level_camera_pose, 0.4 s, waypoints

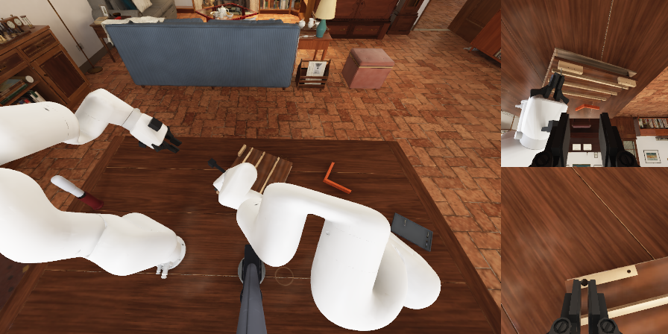R -131 703 427, -45 81 38, 63 -1 78, 7. L -312 549 510, 64 77 -2, 3 0 100, 30. Camera 799, 0 81 59, 100 0 0
R467676357455581538563499578007 L422637377564577498503500600030

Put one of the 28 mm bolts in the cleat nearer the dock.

R467677357455581537563499578007
